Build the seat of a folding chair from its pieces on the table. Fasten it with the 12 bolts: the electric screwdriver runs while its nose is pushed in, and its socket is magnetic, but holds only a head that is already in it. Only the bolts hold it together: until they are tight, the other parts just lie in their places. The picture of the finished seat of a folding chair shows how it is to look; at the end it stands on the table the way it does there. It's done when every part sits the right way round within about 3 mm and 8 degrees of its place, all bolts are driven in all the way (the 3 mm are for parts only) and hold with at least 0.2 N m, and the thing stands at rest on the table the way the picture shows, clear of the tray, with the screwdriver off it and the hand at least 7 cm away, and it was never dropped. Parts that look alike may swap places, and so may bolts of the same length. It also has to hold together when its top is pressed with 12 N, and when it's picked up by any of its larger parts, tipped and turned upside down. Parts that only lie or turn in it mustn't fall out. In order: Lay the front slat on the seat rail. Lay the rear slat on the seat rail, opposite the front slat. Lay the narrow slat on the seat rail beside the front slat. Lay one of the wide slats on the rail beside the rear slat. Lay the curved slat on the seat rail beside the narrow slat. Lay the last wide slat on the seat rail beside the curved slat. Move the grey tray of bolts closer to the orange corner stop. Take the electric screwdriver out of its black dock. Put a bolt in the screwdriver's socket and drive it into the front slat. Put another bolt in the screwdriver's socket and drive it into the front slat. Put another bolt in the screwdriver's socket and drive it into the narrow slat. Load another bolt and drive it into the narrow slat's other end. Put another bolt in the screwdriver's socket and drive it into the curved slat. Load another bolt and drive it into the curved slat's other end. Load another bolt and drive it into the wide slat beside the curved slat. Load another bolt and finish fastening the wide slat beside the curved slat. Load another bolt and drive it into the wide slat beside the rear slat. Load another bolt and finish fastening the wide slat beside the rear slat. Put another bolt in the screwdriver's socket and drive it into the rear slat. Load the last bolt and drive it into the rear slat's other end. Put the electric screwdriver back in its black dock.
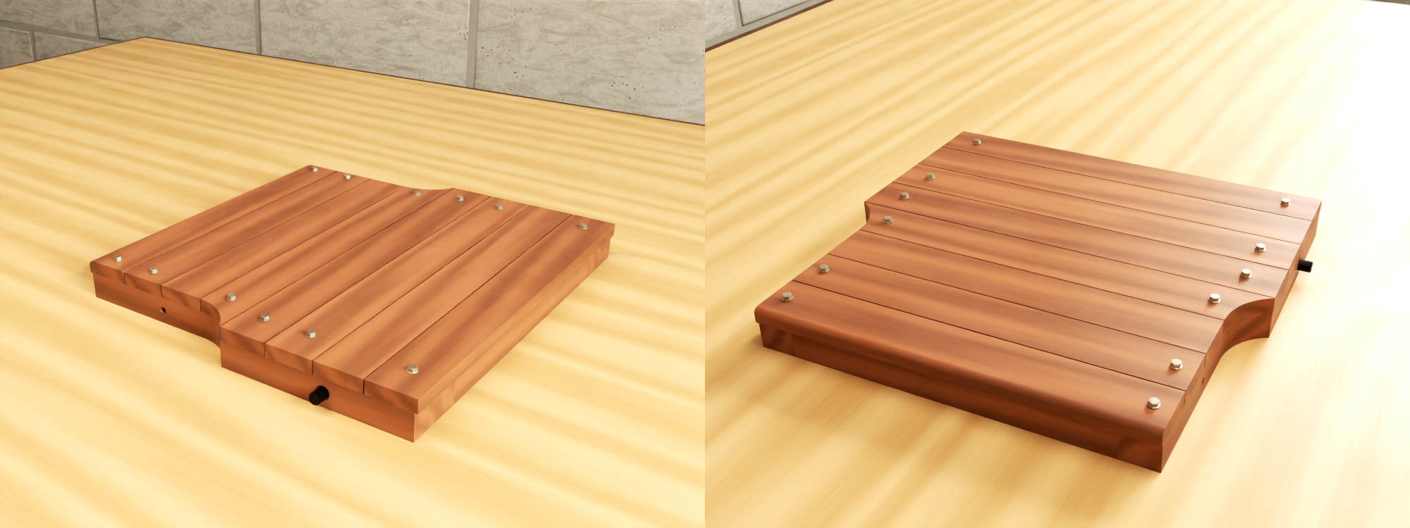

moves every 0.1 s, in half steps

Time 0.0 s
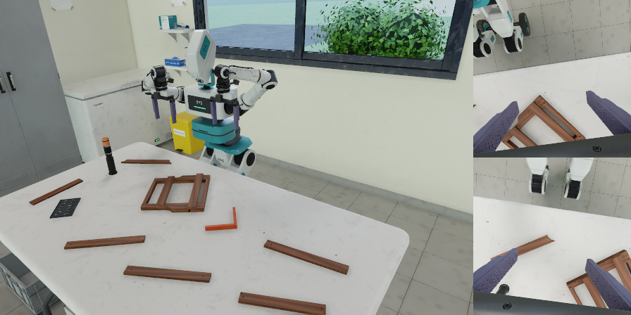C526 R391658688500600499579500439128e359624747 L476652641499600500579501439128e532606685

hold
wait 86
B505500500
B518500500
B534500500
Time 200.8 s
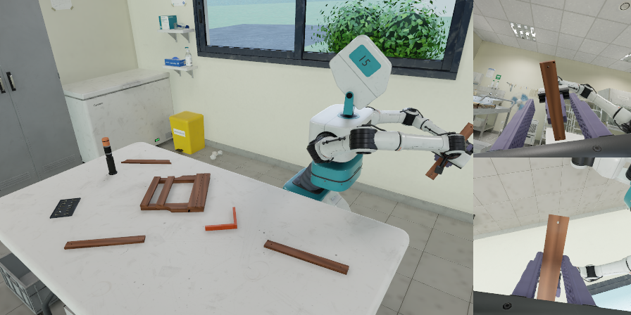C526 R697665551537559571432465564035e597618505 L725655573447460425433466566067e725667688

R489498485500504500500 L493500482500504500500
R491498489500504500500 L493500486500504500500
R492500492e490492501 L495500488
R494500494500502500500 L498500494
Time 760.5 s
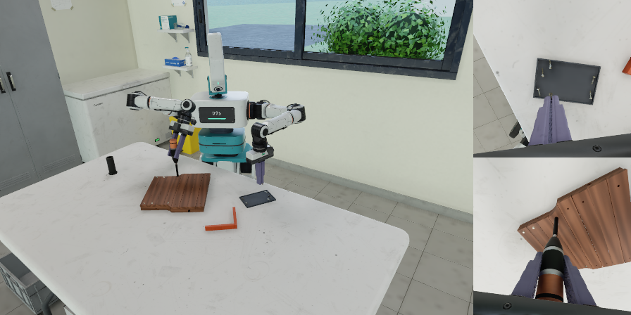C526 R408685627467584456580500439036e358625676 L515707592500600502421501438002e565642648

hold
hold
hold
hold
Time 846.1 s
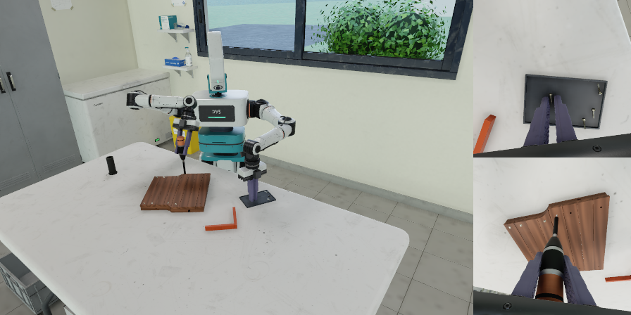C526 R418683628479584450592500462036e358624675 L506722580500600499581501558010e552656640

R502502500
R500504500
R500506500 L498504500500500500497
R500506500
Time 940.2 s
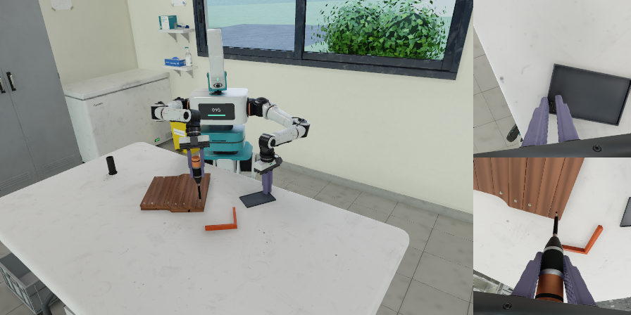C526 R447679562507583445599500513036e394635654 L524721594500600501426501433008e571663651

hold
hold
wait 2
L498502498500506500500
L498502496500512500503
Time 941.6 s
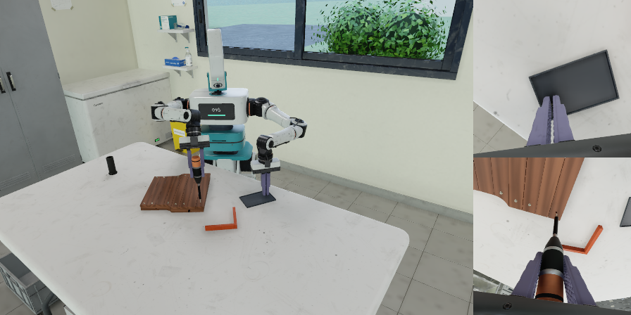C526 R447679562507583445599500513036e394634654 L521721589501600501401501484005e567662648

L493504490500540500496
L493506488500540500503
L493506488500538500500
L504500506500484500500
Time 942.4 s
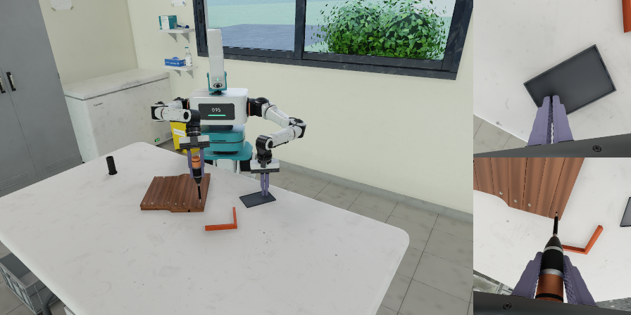C526 R447679562507583445599500513036e394635654 L521721588501600501400501496004e565661647

hold
hold
hold
L500502498500504500500
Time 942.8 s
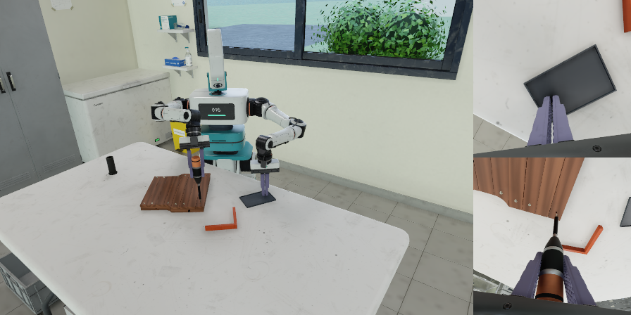C526 R447679562507583445599500513036e394635654 L521721588501600501400501496004e565661647

L494504492500528500500
L489506485500548500500
L491504487500542500500
L496504492500524500508
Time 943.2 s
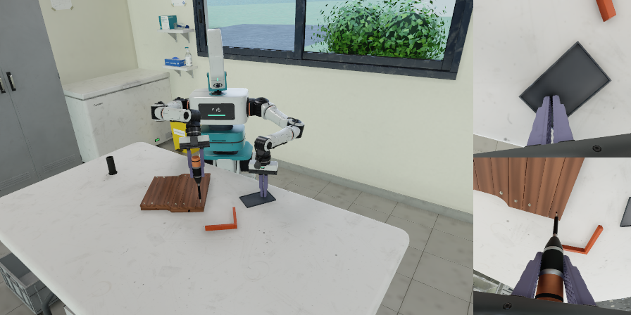C526 R447679562507583445599500513036e394634654 L519721586501600501403500523005e563661646

L500504496498510500500
hold
hold
hold
hold
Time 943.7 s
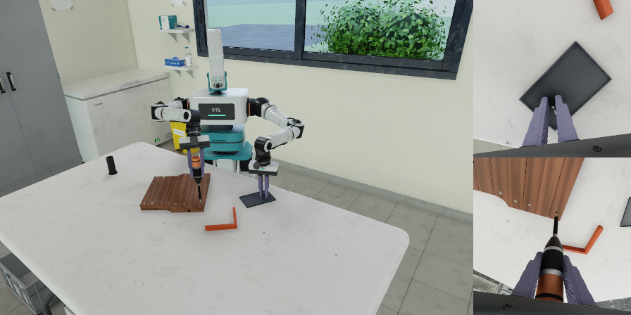C526 R447679562507583445599500513036e394635654 L519722586501600501403501526013e563661646

L500498500
L500492500
L500482502500500500497
L503464512500500500507
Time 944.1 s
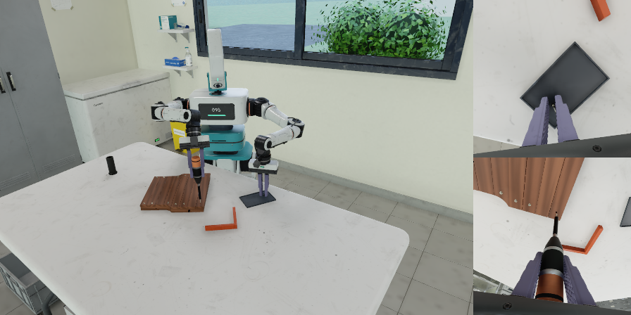C526 R447679562507583445599500513036e394635654 L519719586501600501403501526013e563661646

L509452522
L511452527
L507462524502500502500
L503478514
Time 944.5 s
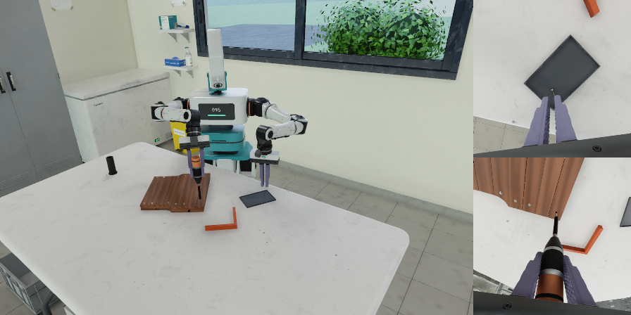C526 R447679562507583445599500513036e394635654 L521710591500600500403500526010e567657648

hold
hold
hold
hold
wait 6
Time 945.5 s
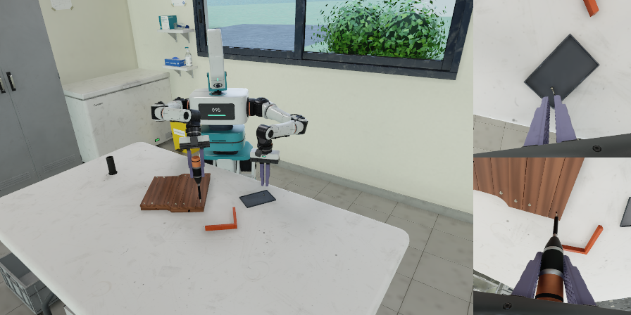C526 R447679562507583445599500513036e394635654 L521709591500600501403500526010e567657648

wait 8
L498496500500496500500
L494490498500490500540
L486480493500478500540
L481472489500466500540
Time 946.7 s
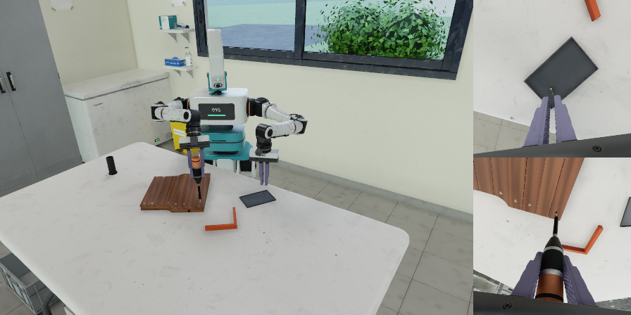C526 R447679562507583445599500513036e394635654 L520707590500600501401500517010e566656647

L475464485500456500540
L471458482500450500540e469466482
Re500500500 L471458482500450498540
L475464485498454498500e469470484
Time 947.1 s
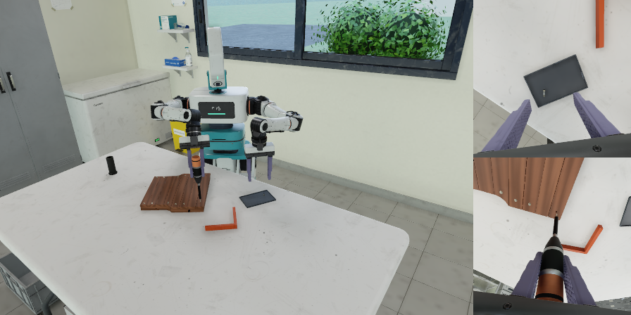C526 R447679562507583445599500513036e394634654 L514699587500600501402500482090e559651643

L481474487500464500500
L486476491498476502500e484474495
L492490498500486500500
hold
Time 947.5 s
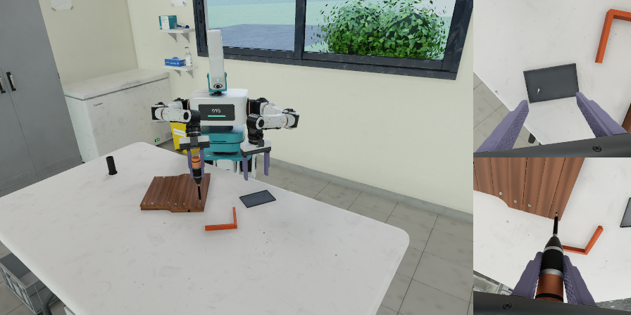C526 R447680562507584446599500513036e394636654 L511695585500600501408501462090e555647642

hold
hold
hold
hold
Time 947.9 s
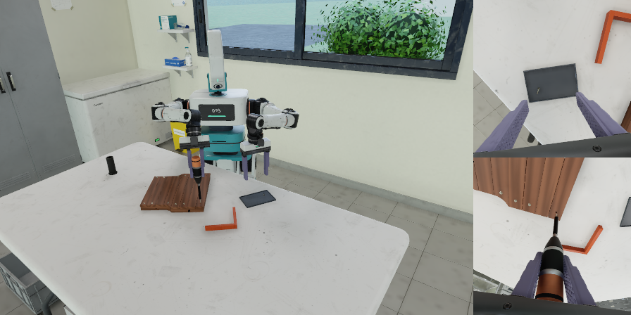C526 R447679562507583445599500513036e394635654 L511694585500600501408500462090e555646642

L500500500
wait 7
L504506504500504500500
L508514508500512500493
L517528517500524500500
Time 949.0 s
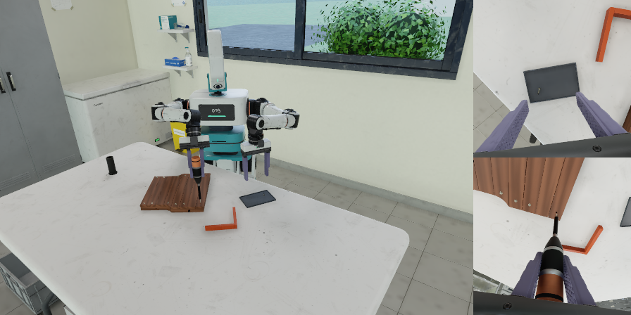C526 R447679562507583445599500513036e394635654 L511696586500600501406500466090e556647642

L527542525500536500500
L532550530500542500500
L532550532500542500493
L525540525500534500500
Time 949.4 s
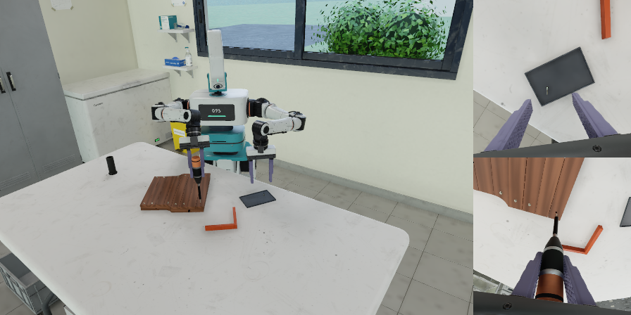C526 R447679562507583445599500513036e394635654 L518706592501600500400501494076e566652647

L517526515500524500493
L510512509502512500500
L502504504502504500493
hold
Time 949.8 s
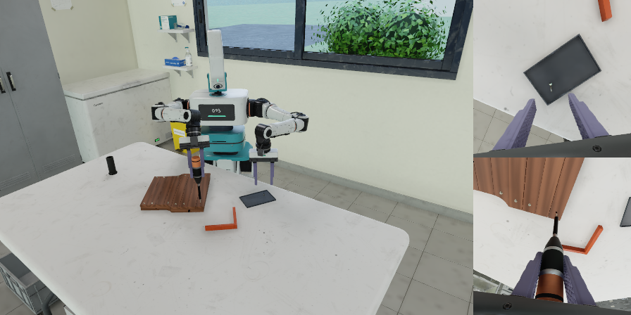C526 R447679562507583445599500513036e394635654 L520710594500600501400500506062e569654649

L500500500500500500493
hold
L500498500500500500493
hold
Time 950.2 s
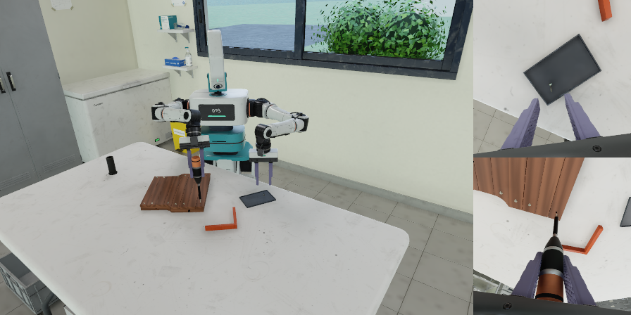C526 R447679562507583445599500513036e394635654 L520710594500600501400500506048e569654649

L500498500500498500493
L500500500
L500500500500500500493
hold
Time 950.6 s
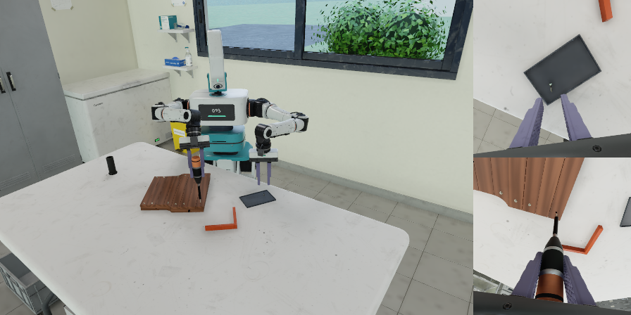C526 R447679562507583445599500513036e394635654 L520709594500600501400500505034e569654649

L500500500500500500493
hold
L500500500500500500493
hold
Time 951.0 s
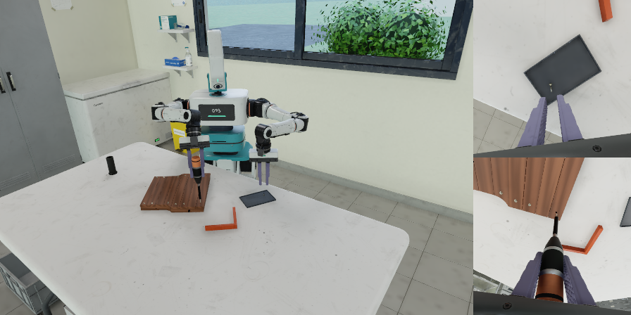C526 R447679562507583445599500513036e394635654 L520710594500600501400500505020e568654649

L500500502500500500493
hold
L500498500498500502497
hold
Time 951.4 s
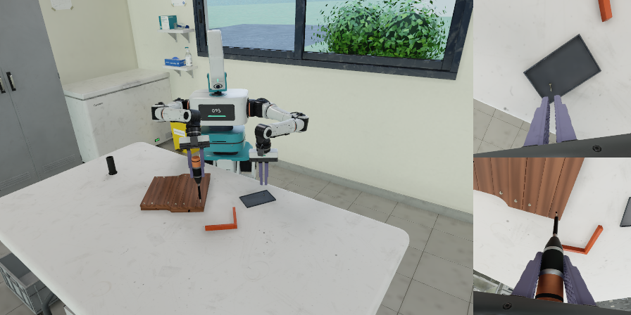C526 R447679562507583445599500513036e394635654 L520709594500600501400500506010e569654649

L500500500500500500500
hold
L500508498
R500500502 L500524494500498500500
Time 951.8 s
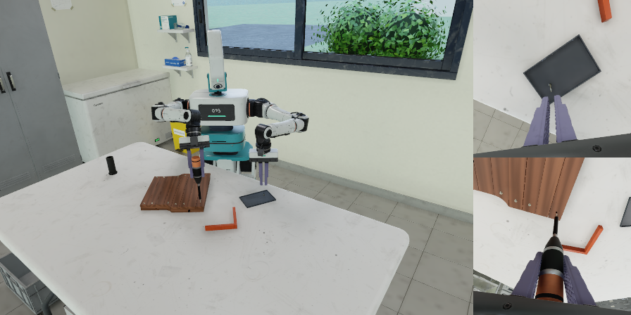C526 R447679562507583445599500513036e394635654 L520710593500600501400500506010e569654649

R498502502 L499540490500496500500
R496506502 L499546490
R498508502 L500542494500498500500
R500508502 L502532498
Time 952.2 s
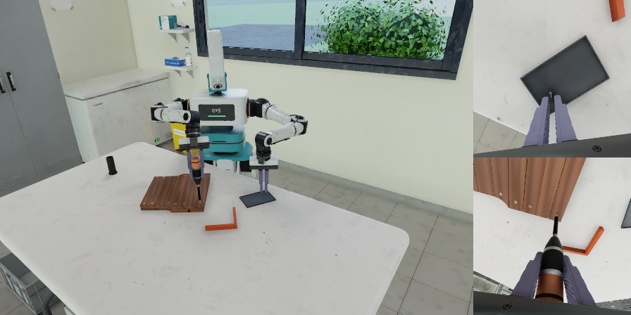C526 R447681562507583445599500513036e393636654 L520719592500600501400500503010e568658649

R500506502 L500520500
R500504502 L500512500
R500502500 L498508502
R500500500
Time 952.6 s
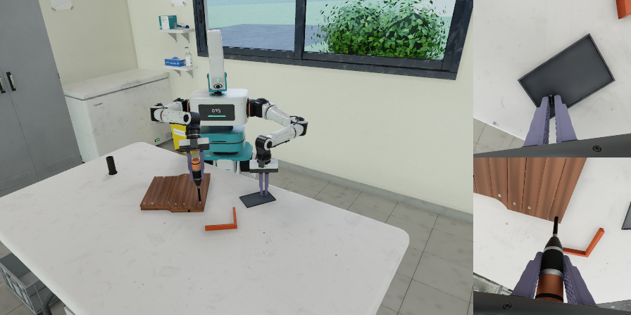C526 R447683562507583445599500513036e393637654 L520722591500600501400500503010e568659649

hold
L500502500
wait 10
R500500500
R500502500 L500504500500500500496
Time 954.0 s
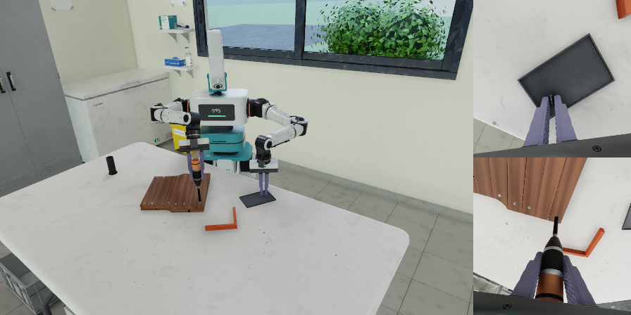C526 R447683562507583445599500513036e393637654 L520722592500600501400500503010e568659649

R500506500
R500506502
R500506502
R500506500
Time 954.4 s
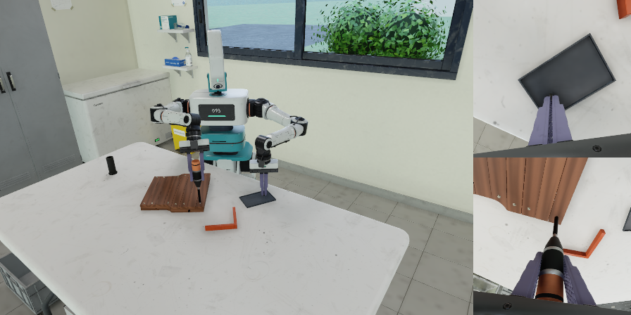C526 R447684562507583445599500513036e392637654 L520722591500600501400500503003e568659649

R500506500 L498504500502500502497
R500508498
R502510498
hold
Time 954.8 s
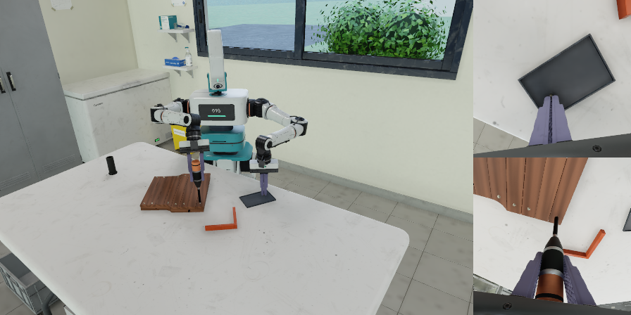C526 R447684562507583445599500513036e393638654 L520722591500600501400500503002e568659649

R502508500
hold
R500508502
hold
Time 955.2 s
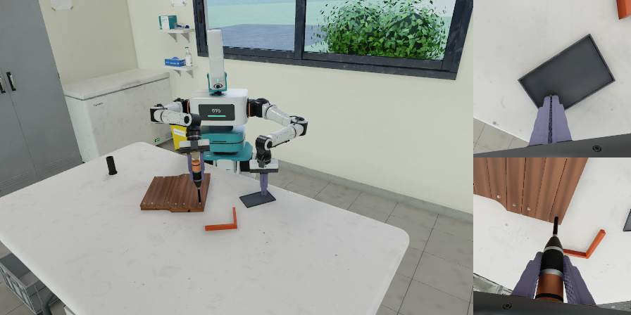C526 R447684562507583445599500513036e392638654 L520722591500600501400500503002e568659649

R500510500 L500500502
R500510498 L500492502
L500468500500500500500
L500440500
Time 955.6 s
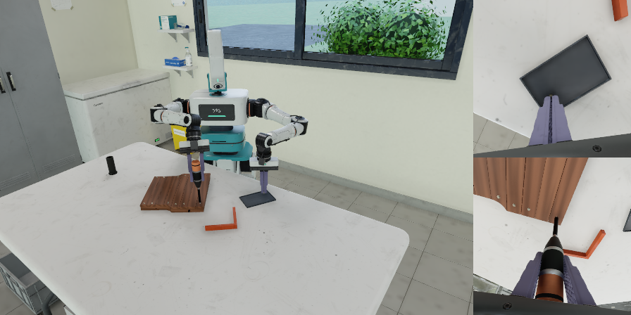C526 R447684562507583445599500513036e392638654 L520718592500600501400500503002e568658649

L500434500
L500446498
L498468498
L498488500
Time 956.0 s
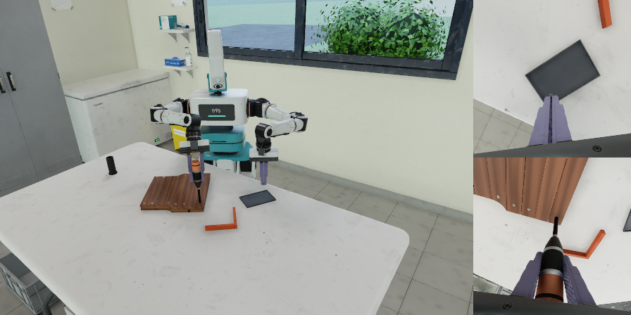C526 R447685562507583445599500513036e392638654 L519708592500600501400500503002e567654648

hold
hold
hold
hold
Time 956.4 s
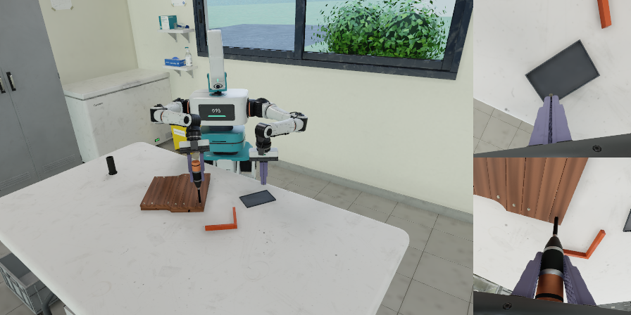C526 R447685562507583445599500513036e392638654 L519708592500600501400500503002e567654648

hold
hold
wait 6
L494498504500504502500
L485496509500510506500
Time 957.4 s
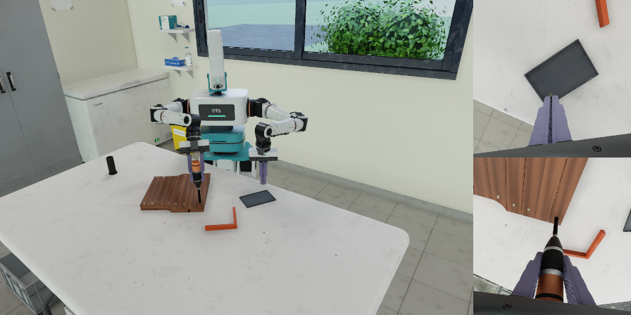C526 R447685562507583445599500513036e392638654 L519707592499600501400499505002e567654648

R500510500 L469494520501520510500
L454492530501528514500
R500512500 L442490539499538520500
L433490549499544526500
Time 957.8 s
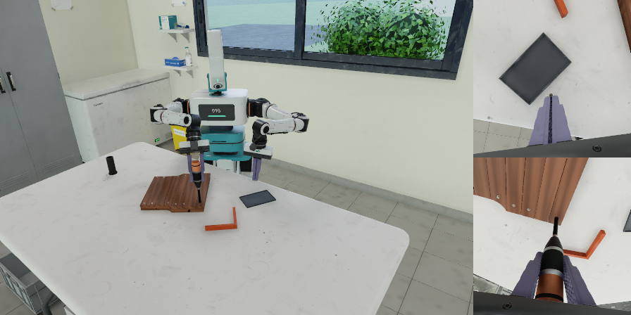C526 R447685562507583445599500513036e392638654 L508705600487599502405487529002e569655649

L429490554497546528500
L429486554495548526500
L427486552493548528500
R500512500 L423486550491546528500e508510506
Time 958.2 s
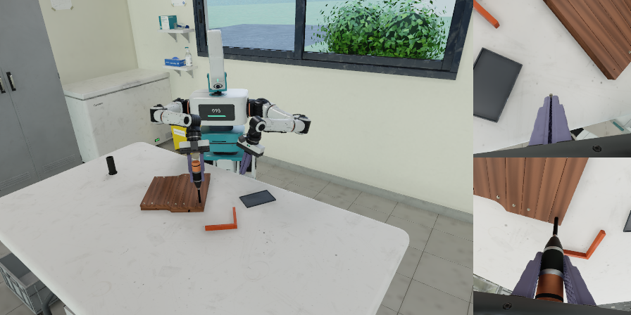C526 R447685562507583445599500513036e392638654 L492703611468595505426472561002e572658651

L420490540487544527500
L416492528484544529500
L411500515482544529500
L408504503480542529500
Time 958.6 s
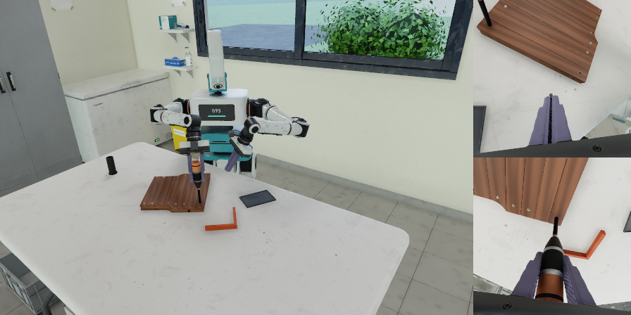C526 R447685562507583445599500513036e392638654 L473701617451587507457469585002e570662650

L404506493478542529500
L404506489476540531500
L405506487474538531500
R502510500 L407506485472536531500
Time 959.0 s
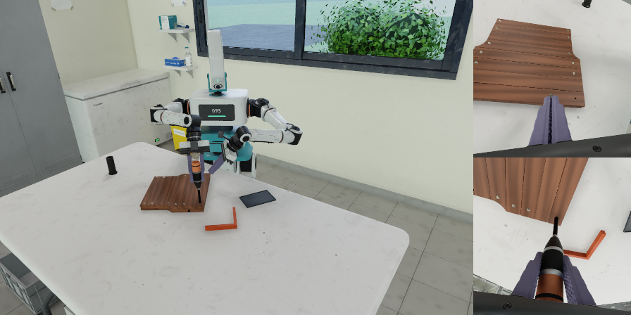C526 R447685562507583445599500513036e392638654 L453702615435575510491480597002e560670646

L415510488473532527500
L425516488475526525500
L442522489481520519500
L462530492485514513500
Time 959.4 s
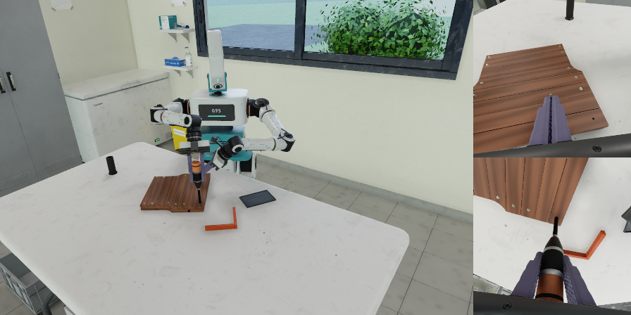C526 R447685562507583445599500513036e392638654 L438706613425566511512496599002e551678644

R500510500 L480534497492506508500
R500512500 L492534502
L498528502
L500520500500500500500
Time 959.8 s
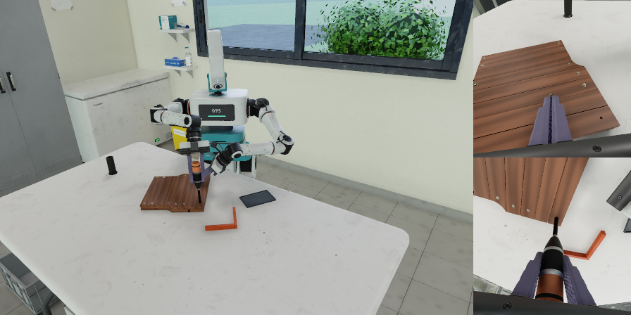C526 R447686562507583445599500513036e392638654 L436713613424564511513499599002e549682645

L500512498
hold
L500506500
hold
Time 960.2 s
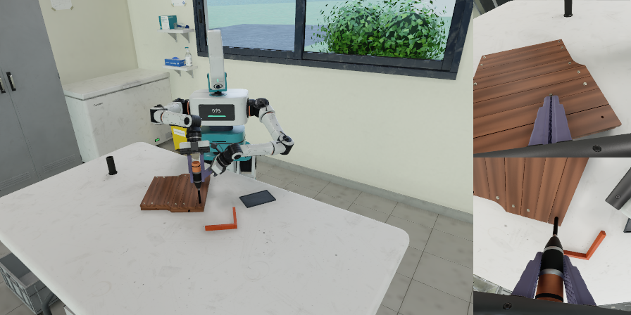C526 R447686562507583445599500513036e392638654 L436713613424564510513499599002e549683645

hold
hold
hold
R500510500
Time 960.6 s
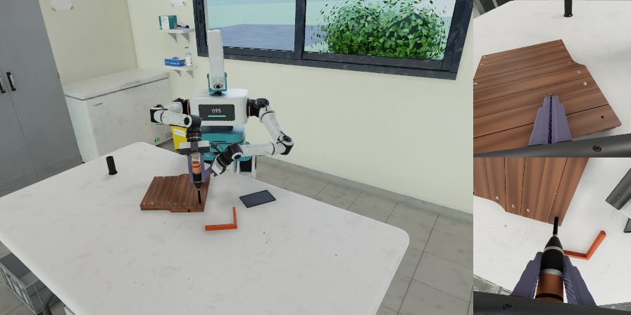C526 R447686562507583445599500513036e392638654 L436713613424564510513499599002e549683645

hold
R500512500
hold
hold
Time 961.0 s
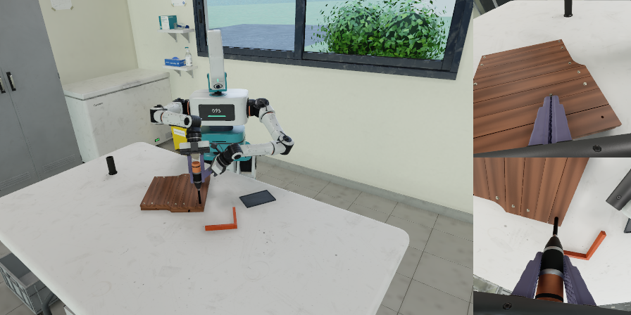C526 R447686562507583445599500513036e392639654 L436713613424564510513499599002e549683645

hold
hold
hold
R500512500
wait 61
